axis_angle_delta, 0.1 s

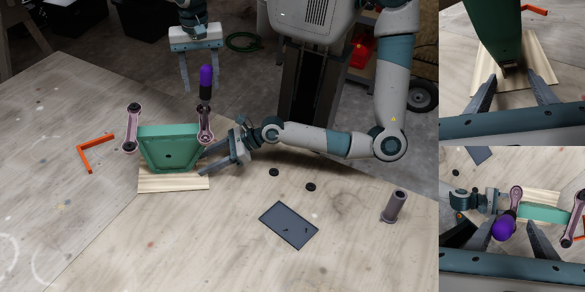R 539 -103 338, -1 8 -100, 60 -80 -7, 66. L 539 -113 22, 50 -69 -53, -81 -59 0, 66. Base. Camera 1266 411 976, -61 -38 -70, -53 84 0

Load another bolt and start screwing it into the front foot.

right position: -0.3 0.3 -0.1; rotation: -0.76 -0.65 0.00 3.0; gripper: 6.6
left position: -0.2 0.4 -3.0; rotation: 0.80 0.60 0.08 4.3
base: 0.0 0.0 0.0
